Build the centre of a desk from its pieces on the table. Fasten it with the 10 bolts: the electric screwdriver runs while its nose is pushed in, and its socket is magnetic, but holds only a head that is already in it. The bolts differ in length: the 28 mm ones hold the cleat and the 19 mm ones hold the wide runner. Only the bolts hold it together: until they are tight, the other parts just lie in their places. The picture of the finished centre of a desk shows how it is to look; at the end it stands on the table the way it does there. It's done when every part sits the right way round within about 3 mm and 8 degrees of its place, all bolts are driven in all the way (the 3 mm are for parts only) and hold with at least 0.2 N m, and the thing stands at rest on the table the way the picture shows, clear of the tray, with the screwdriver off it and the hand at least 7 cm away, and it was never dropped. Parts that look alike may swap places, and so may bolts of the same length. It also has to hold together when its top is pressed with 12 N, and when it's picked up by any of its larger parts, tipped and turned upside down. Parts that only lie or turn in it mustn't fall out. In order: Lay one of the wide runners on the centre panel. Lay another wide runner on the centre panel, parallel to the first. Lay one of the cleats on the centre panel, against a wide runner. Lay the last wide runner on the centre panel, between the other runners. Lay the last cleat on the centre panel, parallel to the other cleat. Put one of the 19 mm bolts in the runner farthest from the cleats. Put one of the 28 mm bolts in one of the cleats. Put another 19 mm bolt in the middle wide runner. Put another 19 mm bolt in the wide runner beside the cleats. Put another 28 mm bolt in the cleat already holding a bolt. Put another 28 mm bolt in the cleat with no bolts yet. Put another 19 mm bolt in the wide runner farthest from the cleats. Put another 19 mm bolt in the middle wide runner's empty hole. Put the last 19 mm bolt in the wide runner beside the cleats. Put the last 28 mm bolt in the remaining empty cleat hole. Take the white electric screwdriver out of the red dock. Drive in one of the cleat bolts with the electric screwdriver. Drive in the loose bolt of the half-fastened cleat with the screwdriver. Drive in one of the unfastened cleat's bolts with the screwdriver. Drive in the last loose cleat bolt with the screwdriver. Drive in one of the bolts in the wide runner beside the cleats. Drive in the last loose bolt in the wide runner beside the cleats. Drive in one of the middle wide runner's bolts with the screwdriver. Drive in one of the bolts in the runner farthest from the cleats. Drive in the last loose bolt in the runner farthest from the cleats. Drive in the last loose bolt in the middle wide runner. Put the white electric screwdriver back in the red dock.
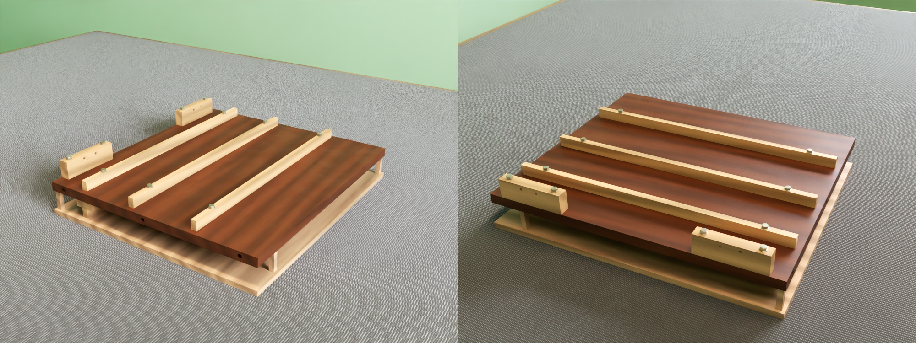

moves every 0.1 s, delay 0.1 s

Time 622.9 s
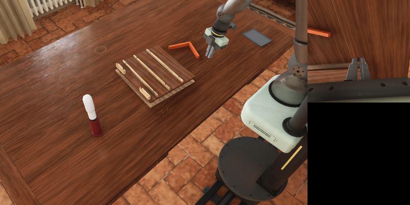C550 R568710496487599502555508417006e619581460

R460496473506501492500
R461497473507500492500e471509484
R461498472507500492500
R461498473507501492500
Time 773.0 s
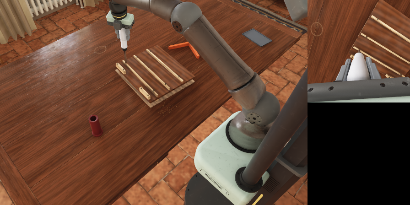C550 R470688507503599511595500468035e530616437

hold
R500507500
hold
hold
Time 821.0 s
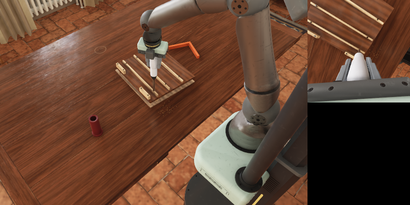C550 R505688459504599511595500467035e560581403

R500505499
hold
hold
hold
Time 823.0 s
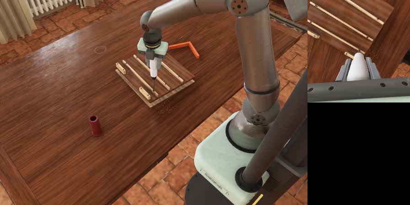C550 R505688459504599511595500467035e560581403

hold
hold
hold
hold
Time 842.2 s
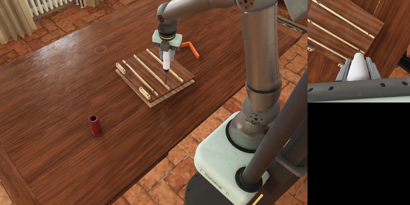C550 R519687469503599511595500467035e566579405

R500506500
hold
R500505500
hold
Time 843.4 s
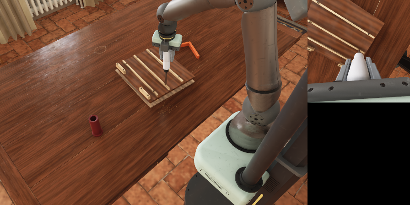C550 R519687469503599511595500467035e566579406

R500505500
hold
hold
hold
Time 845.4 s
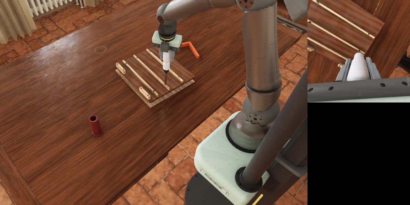C550 R519688469503599511595500468035e566579406

R500505500
hold
hold
R500505500
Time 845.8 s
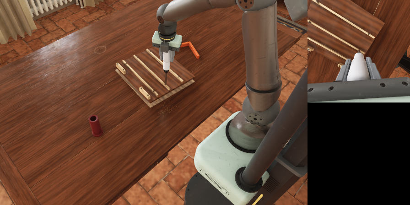C550 R519688469503599511595500468035e566579406

hold
R500506500
hold
R500505500
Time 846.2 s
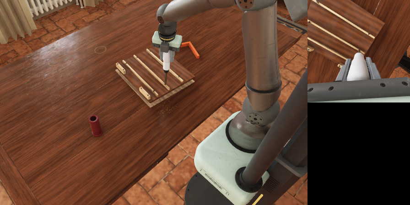C550 R519688469503599511595500468035e566579406

hold
hold
R500505500
hold
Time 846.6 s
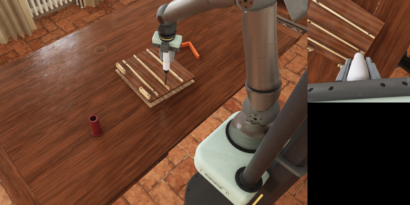C550 R519688469503599511595500468035e566579406

R500506500
hold
hold
R500505500
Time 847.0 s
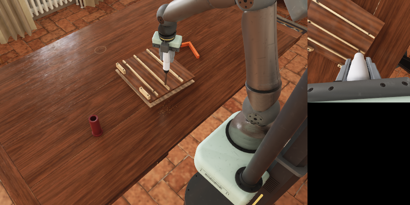C550 R519688469503599511595500468035e566579406

hold
hold
R500506500
hold
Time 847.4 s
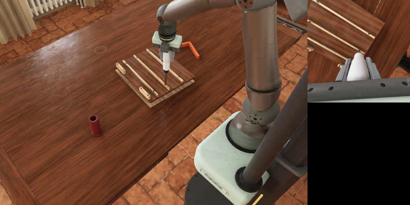C550 R519688469503599511595500468035e566579406

hold
hold
hold
R500505500
hold
hold
hold
R500506500
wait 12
R500504500
R500501501
R500498501
R500496500
R500496500
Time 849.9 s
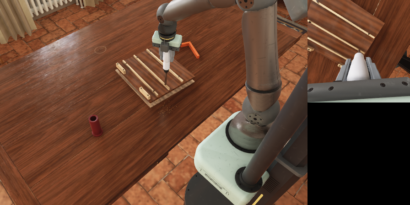C550 R519688469503599511595500468035e566579406

R500495500
R500495500
hold
hold
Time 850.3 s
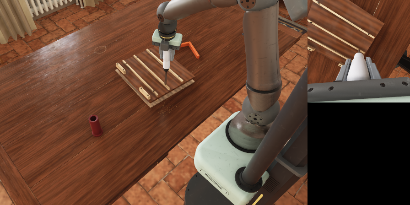C550 R519686469503599511595501467035e567579406

hold
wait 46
R501497500
R501494501
R504491503
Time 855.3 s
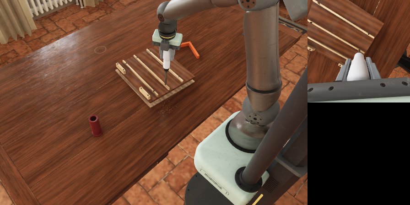C550 R519686469503599511595500467035e567579406

R508488506
R515486511
R522486516
R526491520
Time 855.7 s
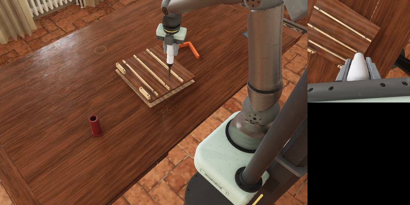C550 R526680474503599511595501467035e572578405

R527497522
R522500519
R516500512
R510500506
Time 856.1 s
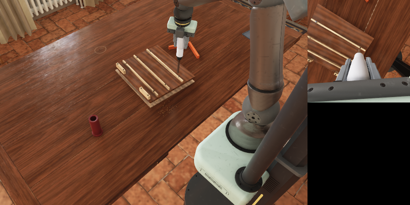C550 R535680481503599511595501467035e573578406

R505500503
hold
R500499501
hold
hold
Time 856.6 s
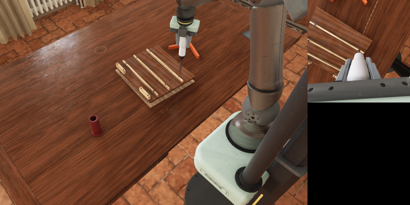C550 R537680483503599511595501467035e573578407

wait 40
R500501499
R498505497
R497508496
R498508497
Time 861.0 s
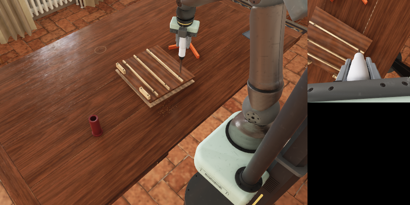C550 R537681482503599511595501467035e573578407

R499506498
R499504499
R499502500
hold
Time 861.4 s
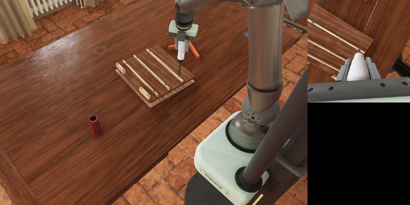C550 R536684481503599511595501467035e572578408

hold
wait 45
R501499500
hold
hold
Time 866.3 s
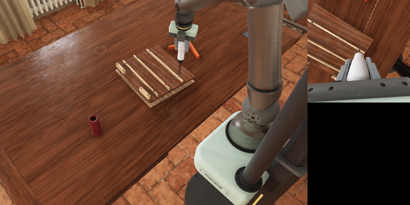C550 R536685481503599511595501467035e572578408

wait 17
R499500501
hold
R500499500
hold
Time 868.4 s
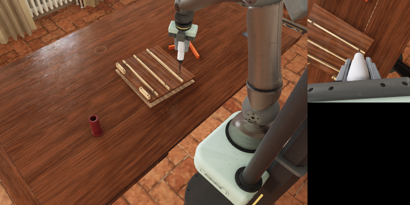C550 R536685482503599511595501467035e571579408

hold
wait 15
R500500500
R500501500
R500502500
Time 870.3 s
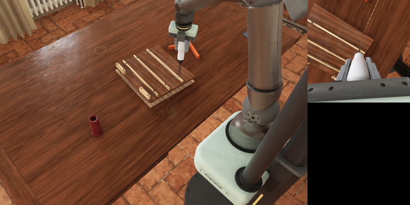C550 R536685482503599511595501467035e572579408

R500502500
R500502500
hold
hold
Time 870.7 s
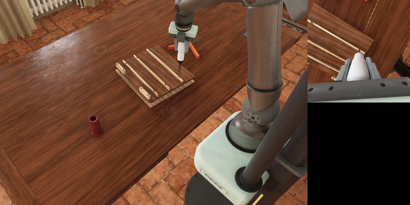C550 R536686482503599511595500467035e571579409

hold
R500501500
hold
R500501499
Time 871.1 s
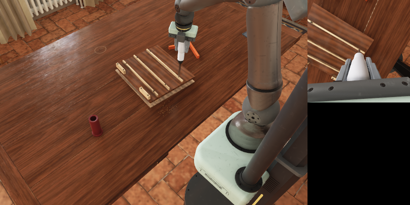C550 R536686482503599511595500467035e571579409

hold
R500500499
hold
hold
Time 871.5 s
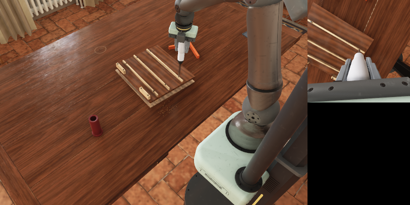C550 R536686481503599511595501467035e571579409

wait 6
R500501500
R500503500
R500505500
R500505500
R500504500
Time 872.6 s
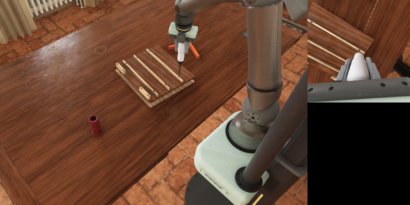C550 R536687481503599511595501467035e571579409

R500504500
hold
R500505500
hold
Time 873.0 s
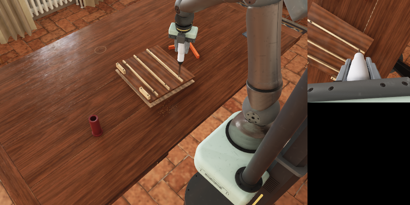C550 R536687481503599511595501467035e571579409

hold
hold
R500505500
hold
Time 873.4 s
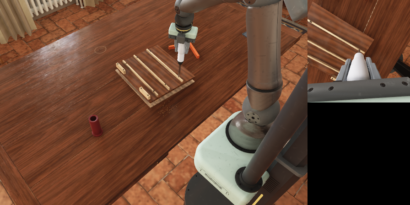C550 R536687481503599511595500467035e571579409

hold
R500505500
hold
R500506500
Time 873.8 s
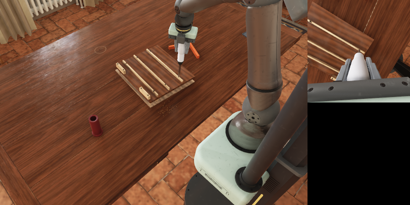C550 R536687481503599511595500467035e571579409

hold
hold
hold
hold
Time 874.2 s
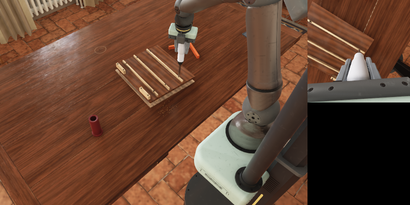C550 R536687481503599511595500467035e571579409

hold
hold
hold
hold
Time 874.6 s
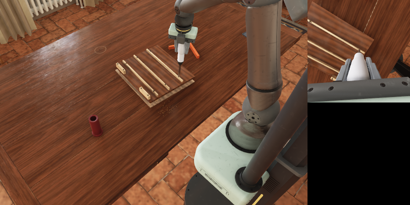C550 R536687481503599511595500467035e571579409

hold
hold
hold
hold
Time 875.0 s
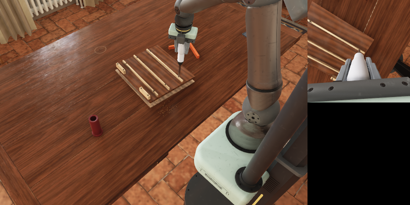C550 R536687481503599511595500467035e571579409

hold
hold
R500505500
hold
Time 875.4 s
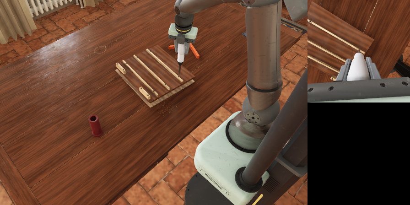C550 R536688481503599511595500467035e571579409

R500506500
hold
hold
hold
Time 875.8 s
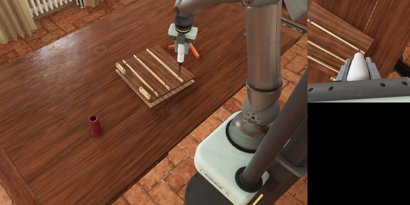C550 R536688481503599511595500467035e570579409

hold
hold
hold
hold
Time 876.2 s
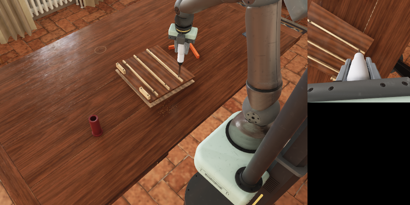C550 R536688481503599511595500467035e570579409

hold
hold
hold
R500506500
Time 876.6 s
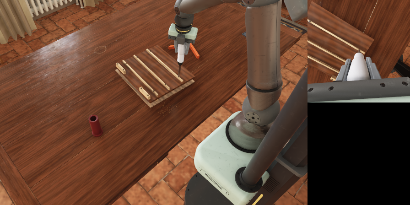C550 R536688481503599511595500467035e570579409

hold
R500505500
hold
hold
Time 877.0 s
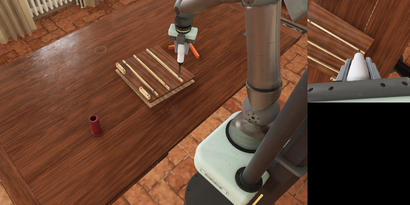C550 R536688481503599511595500467035e570579410

R500505500
hold
R500506500
hold
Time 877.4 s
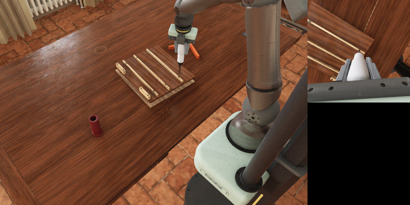C550 R536688481503599511595500467035e570579410

R500505500
hold
hold
hold
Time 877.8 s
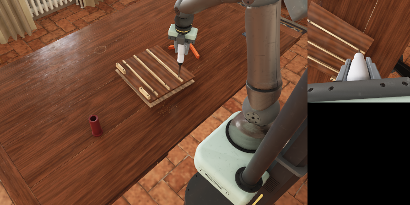C550 R536688481503599511595500467035e570579410

R500505500
hold
hold
R500505500
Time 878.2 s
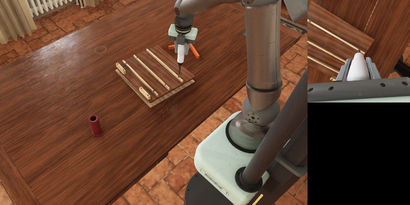C550 R536688481503599511595500467035e570579410

hold
hold
hold
hold
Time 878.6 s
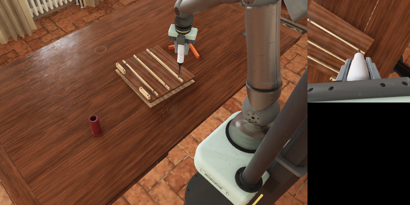C550 R536688481503599511595500468035e570579410

R500506500
hold
R500505500
hold
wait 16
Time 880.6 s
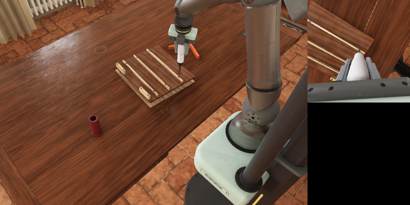C550 R536688481503599511595500467035e570579410

hold
hold
R500504500
R500501500
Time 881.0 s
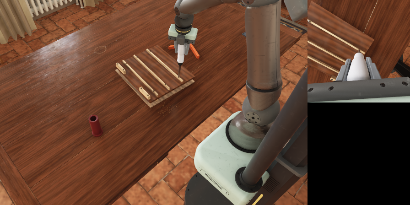C550 R536688481503599511595500467035e570579410

R500498499
R500496499
R500496499
R500495499
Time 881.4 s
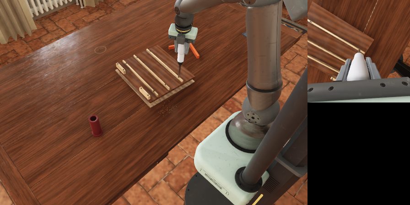C550 R536687481503599511595500467035e571579409

R501494499
hold
hold
hold
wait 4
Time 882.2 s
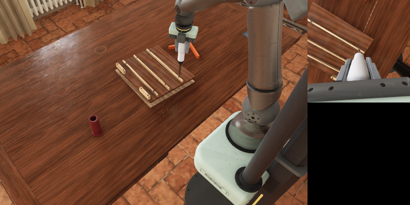C550 R536686481503599511595501467035e572579408

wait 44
R499497501
R498494502
R494489507
R490485514
R484485523
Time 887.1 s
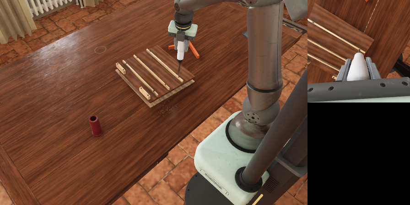C550 R535684482503599511595501467035e571579409

R479488530
R475491536
R473494541
R471497541
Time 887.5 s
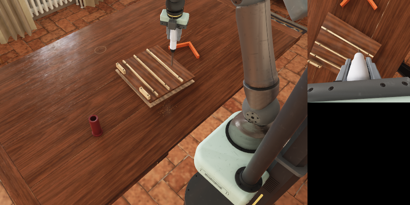C550 R526678495503599511595500467035e564583417

R471499540
R472499539
R473500540
R475501537
